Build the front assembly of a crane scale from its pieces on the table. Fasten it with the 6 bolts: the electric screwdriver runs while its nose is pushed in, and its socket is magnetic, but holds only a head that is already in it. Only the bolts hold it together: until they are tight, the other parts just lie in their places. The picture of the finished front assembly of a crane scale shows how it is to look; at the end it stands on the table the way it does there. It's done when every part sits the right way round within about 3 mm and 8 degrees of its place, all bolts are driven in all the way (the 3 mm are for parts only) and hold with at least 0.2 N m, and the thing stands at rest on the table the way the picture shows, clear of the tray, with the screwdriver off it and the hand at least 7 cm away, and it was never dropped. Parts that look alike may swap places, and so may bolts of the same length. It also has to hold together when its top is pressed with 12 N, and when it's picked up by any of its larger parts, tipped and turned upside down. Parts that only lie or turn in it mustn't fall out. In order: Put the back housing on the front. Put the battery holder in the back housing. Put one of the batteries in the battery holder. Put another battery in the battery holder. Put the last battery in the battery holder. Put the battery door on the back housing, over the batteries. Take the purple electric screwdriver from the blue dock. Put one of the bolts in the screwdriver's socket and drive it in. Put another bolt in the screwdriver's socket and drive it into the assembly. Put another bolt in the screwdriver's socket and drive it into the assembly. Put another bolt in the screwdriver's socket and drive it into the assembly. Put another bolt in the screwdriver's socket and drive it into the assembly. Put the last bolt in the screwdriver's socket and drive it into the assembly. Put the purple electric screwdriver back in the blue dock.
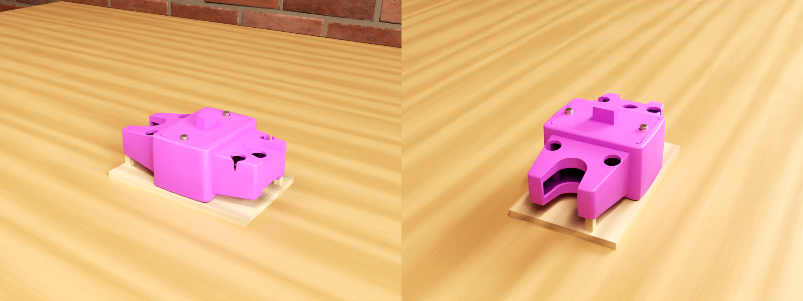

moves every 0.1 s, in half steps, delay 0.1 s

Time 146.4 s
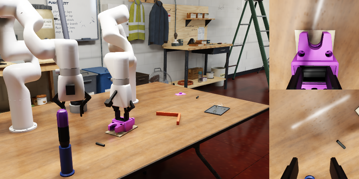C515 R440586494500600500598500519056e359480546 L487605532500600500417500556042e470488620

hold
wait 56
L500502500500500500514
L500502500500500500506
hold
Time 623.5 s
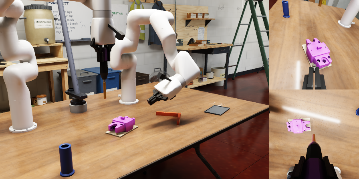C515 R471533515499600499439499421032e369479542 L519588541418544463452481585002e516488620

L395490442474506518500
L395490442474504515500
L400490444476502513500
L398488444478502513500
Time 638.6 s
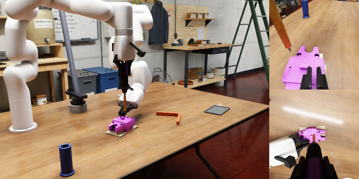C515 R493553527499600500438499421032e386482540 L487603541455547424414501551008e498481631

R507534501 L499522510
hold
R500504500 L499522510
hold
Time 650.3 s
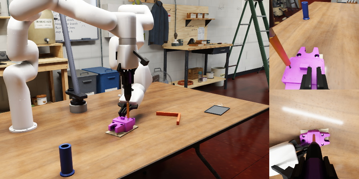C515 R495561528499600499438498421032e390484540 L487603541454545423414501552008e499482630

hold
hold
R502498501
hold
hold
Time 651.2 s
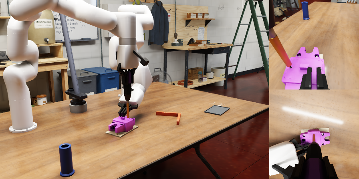C515 R495561528498600499438498421032e390484540 L487603541454545423414501552008e499482630

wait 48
R500500497
R500498497
R501498496
R503498497
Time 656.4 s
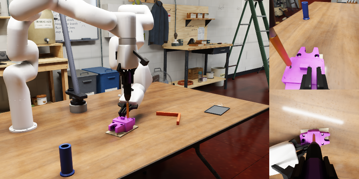C515 R495561528498600499438498421032e390484539 L487603541454545423414501551008e499482630

hold
R504498498
hold
hold
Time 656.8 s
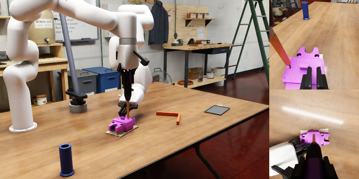C515 R495561528498600499438498421032e391484539 L487603541454545423414501551008e499482630

R497502503
R496504505
hold
hold
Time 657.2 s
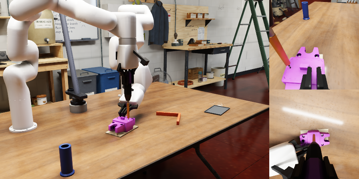C515 R495561528499600498438498422032e390484539 L487603541454545423414501551008e499482630

hold
hold
R499504502
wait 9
R499500502
R499496502
R500492500
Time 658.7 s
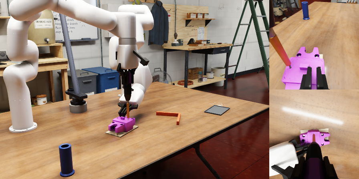C515 R495561528499600499438498421032e390483540 L487603541454545423414501551008e499482630

R503486500
R504484498
R503488500
hold
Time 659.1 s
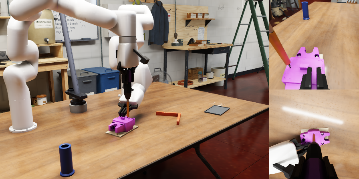C515 R495559528498600499438498421032e390484539 L487603541454545423414501551008e499482630

hold
hold
hold
hold
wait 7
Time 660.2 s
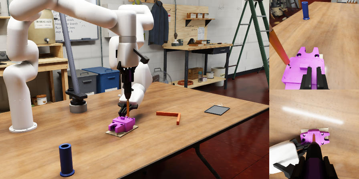C515 R495559528498600499438498421032e390484540 L487603541454545423414501551008e499482630

hold
hold
hold
hold
hold
hold
L497522510
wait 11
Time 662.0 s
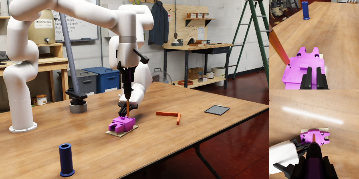C515 R495559528498600499438498421032e390484540 L487603541455545423414502551008e499482630

hold
hold
hold
hold
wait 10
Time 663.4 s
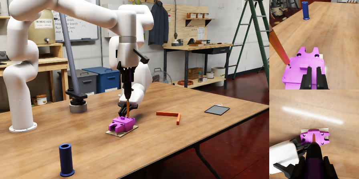C515 R495559528498600499438498421032e390484540 L487603541455545423414502551008e499482630

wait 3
R501498498
R503500497502500501500
R503502497
R501506498
R500506500
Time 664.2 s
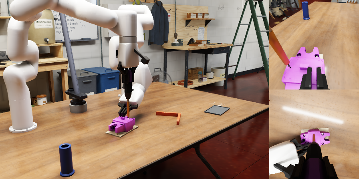C515 R495559528498600500438498421032e391484539 L487603541455545423414502551008e499482630

R500506500
R500504500
R500504500
R498504499
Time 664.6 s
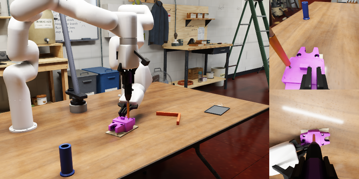C515 R495561528498600500438498421032e391484539 L487603541455545423414502551008e499482630

R498504499
hold
R500500500
hold
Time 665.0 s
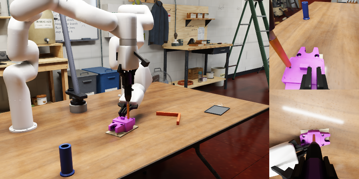C515 R495562528498600500438499421032e391484539 L487603541455545423414502551008e499482630

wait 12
R500500500
R500502500
R500504500
R497508500
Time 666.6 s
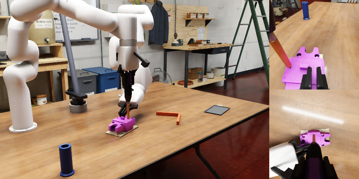C515 R495562528498600500438499421032e391484539 L487603541455545423414502551008e499482630

R494514500
R494514500
R497516500
hold
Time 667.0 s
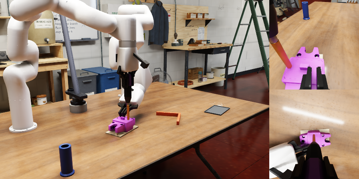C515 R495563528499600500438499421032e391484539 L487603541455545423414502551008e499482630

hold
hold
hold
hold
